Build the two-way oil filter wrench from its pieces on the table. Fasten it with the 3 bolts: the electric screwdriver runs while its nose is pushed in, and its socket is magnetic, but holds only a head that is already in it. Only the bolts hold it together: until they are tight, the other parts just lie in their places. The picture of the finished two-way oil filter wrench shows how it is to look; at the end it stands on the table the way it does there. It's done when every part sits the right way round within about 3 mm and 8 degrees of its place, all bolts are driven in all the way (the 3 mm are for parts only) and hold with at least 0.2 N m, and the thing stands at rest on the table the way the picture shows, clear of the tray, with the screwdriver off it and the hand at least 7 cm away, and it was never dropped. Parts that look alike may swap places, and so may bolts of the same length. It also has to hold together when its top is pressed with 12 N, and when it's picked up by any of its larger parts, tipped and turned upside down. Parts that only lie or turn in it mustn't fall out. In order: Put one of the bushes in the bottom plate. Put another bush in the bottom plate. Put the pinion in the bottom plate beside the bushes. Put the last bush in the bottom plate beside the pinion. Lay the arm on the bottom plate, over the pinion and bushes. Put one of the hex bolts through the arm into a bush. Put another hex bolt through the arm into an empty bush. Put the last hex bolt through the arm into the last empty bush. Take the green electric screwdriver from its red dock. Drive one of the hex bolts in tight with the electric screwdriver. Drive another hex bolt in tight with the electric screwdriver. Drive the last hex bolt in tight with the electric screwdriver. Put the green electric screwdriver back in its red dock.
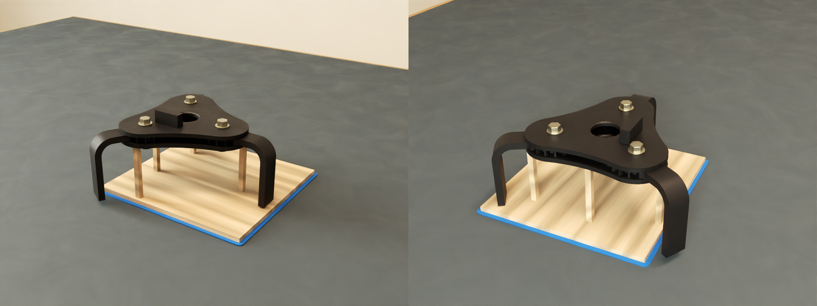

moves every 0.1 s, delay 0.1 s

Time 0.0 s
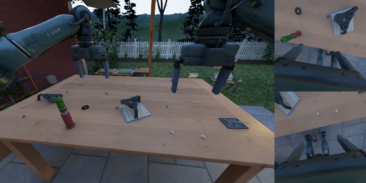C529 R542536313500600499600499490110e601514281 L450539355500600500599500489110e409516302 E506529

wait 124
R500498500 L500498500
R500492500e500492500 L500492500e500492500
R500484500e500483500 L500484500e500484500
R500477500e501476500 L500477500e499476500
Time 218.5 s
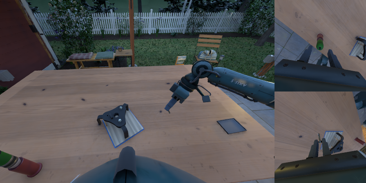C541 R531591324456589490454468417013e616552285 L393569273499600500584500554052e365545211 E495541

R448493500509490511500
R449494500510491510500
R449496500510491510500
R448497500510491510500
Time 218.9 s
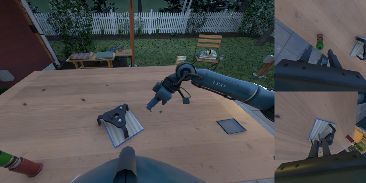C541 R506588324443582495474476407013e603557296 L393569273499600500584500554052e365545211 E495541

R448499501511491509500
R448502501512492509500
R449504500512492509500
R451506500512493508500
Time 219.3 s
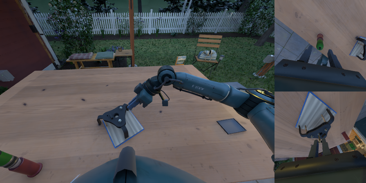C541 R486588324434575499487487402013e593561302 L393569273499600500584500554052e366545211 E495541

R455508501511494508500e471510510
R469513501508496506500
R486516501504498503500
R497512500
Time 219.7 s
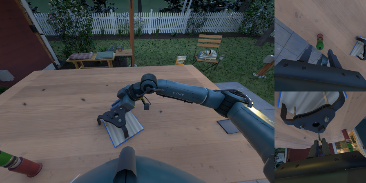C541 R468591324426567503497501400013e582565306 L393569273499600500584500554052e366545211 E495541

hold
hold
hold
R500500501
hold
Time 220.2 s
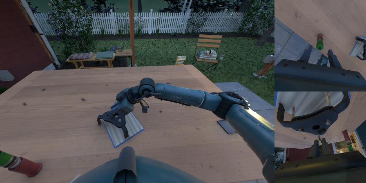C541 R467594324425566503498502400013e581567306 L393569273499600500584500554052e365545211 E495541

hold
hold
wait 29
R494500500
R485501500
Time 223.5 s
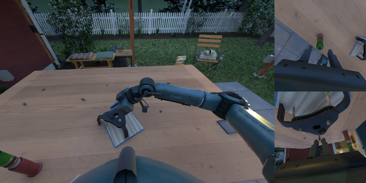C541 R466594324425567503498502400013e580567306 L393569273499600500584500554052e365545211 E495541

R480503500
R480505500
R486507500
R494509500
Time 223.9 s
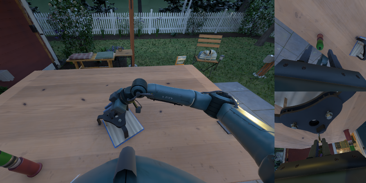C541 R458596324426567503498502400013e573569308 L393569273499600500584500554052e366545211 E495541

R499508499
R500505500
R500503500
R500503500
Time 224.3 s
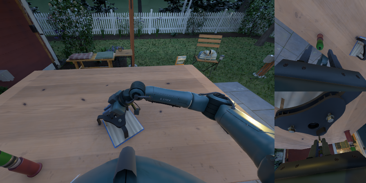C541 R457599324425567503498502400013e572570307 L393569273499600500584500554052e365545211 E495541

hold
R500502501
R499502501
R499502501
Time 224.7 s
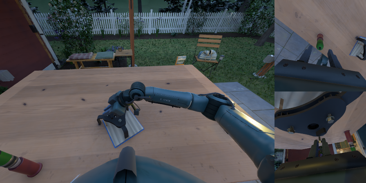C541 R457599324425566503498502400013e572570307 L393569273499600500584500554052e366545211 E495541

R500501501501500503500
R501500501501500509500
R503500500501500513500
R503500500500500514500
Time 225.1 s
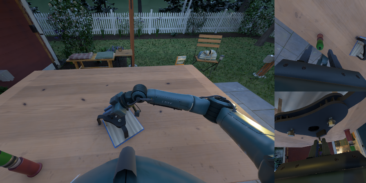C541 R458600324420560503498502400013e574572306 L393569273499600500584500554052e365545211 E495541

R502500500500500511500
hold
R500499500
hold
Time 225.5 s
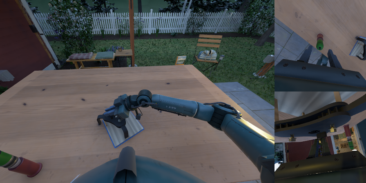C541 R458599324413550504497502400013e579577301 L393569273499600500584500554052e366545211 E495541

hold
hold
R500501500
R500503500
R500505500
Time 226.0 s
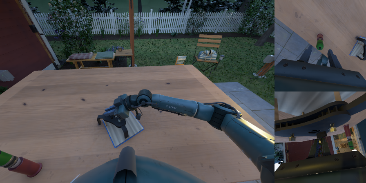C541 R458599324413550504497502400013e579577302 L393569273499600500584500554052e365545211 E495541

R500504500
R500503500
hold
hold
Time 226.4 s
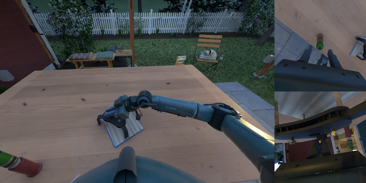C541 R458601324414550504497502400013e579578301 L393569273499600500584500554052e365545211 E495541

hold
hold
R500500500500500500515
R500500500500500500508
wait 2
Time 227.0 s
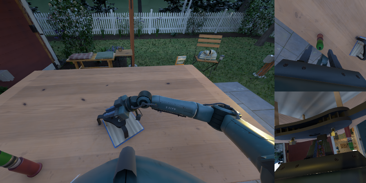C541 R458601324414550504497502400021e579578301 L393569273499600500584500554052e365545211 E495541

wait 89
R500499500
R500496500 L500501500
R500492500e501491500 Le501493496
R500488500 Le502488493
R500487500 Le502487493
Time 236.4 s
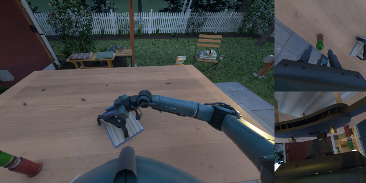C541 R458601324413550504497502400021e579577301 L393571273499600500584500554052e366544210 E495541

R500491499 L500500500
R500495500 Le501495498
hold
hold
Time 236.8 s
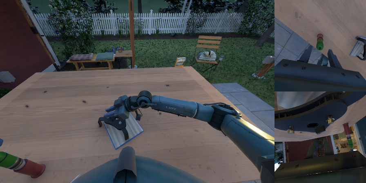C541 R458601324414550504497502400021e579578301 L393575273499600500584501554052e366546209 E495541

hold
hold
hold
hold
hold
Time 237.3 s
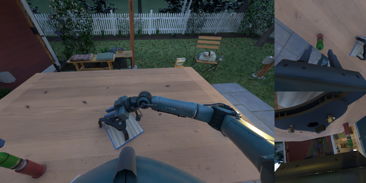C541 R458602324413550504497502400021e579578301 L393576273499600500584500554052e366546209 E495541

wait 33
R505497500 L501505499
R515491500 L503515496
R527483500 L503525495500500500497
R537477501 L502533497500500500507
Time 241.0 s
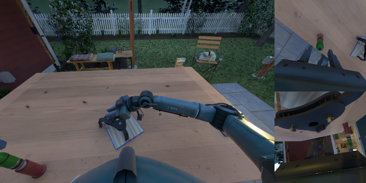C541 R461600324414550504497502400021e581577300 L394579272499600500584500554052e367547207 E495541

R545475501 L501536499500500500507
R549478501 L501535500
R549482502 L501530499e502502494
R549484502 L500522499501500500500
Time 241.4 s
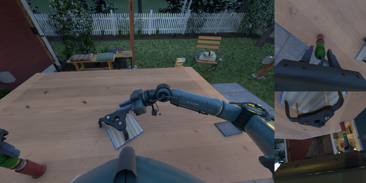C541 R482589325414550504497503400021e601569293 L394595272499600500584501554047e368547202 E495541

R551486501 L500514500501500500495
R552488501
R552491501 L500501500500500500460
R553492502 L500500500500500500460
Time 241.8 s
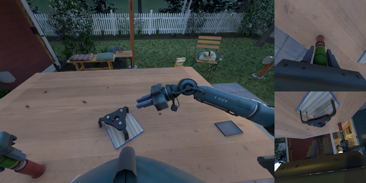C541 R501584325413550504497502400021e613564284 L394600272499600501584500554042e369546201 E495541

R552494502 L500500500500500500467
R552499502
R552503502
R550507501
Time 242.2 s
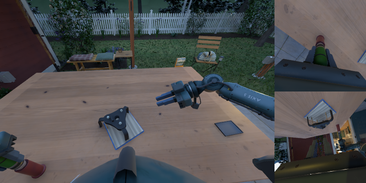C541 R524581326413550504497502400021e624558269 L394600272499600501584500554032e369546201 E495541

R544509501
R533508501
R521505501
R509502500
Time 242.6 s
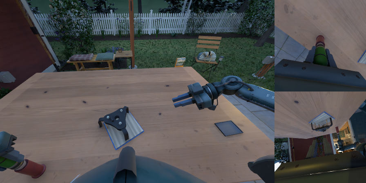C541 R542584326413549504497502400021e629552259 L394600272499600501584500554032e369546201 E495541

hold
hold
hold
hold
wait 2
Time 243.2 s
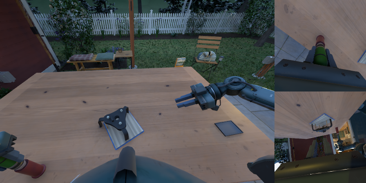C541 R544585326413550504497502400021e629551258 L394600272499600500584500554032e369546201 E495541

L500495500
L500486500
L500477500
L500472500
L500471500
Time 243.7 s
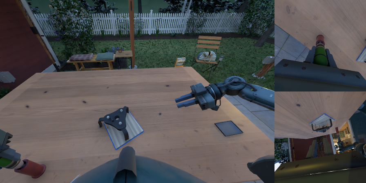C541 R544585326413550504497502400021e629551258 L394594272500600501584500554032e369547202 E495541

L501471500e497502509
L501471500
L500471500
L502472503
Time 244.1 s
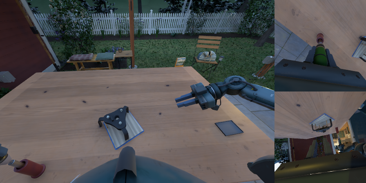C541 R544584326413550503497502400021e629551258 L395581271499600501584500554032e367546205 E495541

L507474508
L516480516
L527491525
L535498532
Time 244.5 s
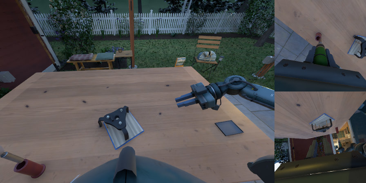C541 R544584326413550504497502400021e629551258 L400570276499600500584500554032e364541219 E495541

L539500535
L539500535
L537500533e507481554
L537501534
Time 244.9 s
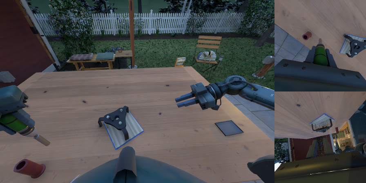C541 R544584326413550504497502400021e629551258 L414570289499600500584501554032e364534237 E495541

L538501535e516484552
L538501535
L538499535
L538499534
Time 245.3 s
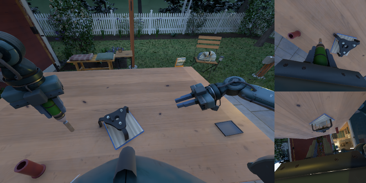C541 R544584326413550503497502400021e629551258 L430571303499600500584501554032e371528260 E495541

L538500534
L537500534e531491539
L537500534
L533502530
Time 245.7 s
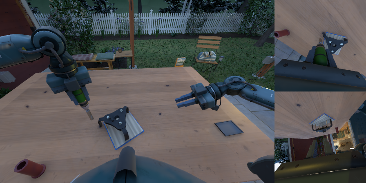C541 R544585326413550504497502400021e629551258 L449572320500600500584500554032e387524283 E495541

L524506522
L513506513
L505503506
hold
